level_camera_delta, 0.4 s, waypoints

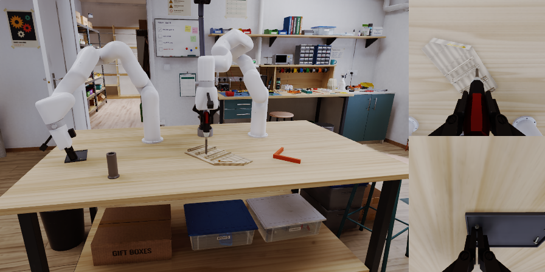R -631 454 1156, 26 96 10, -36 0 93, 3. L 10 282 1187, 1 100 -1, -98 0 -17, 28. Camera 1245, 0 30 96, 100 0 0

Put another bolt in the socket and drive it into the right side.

R498502502494499517501 L498500502500500500472
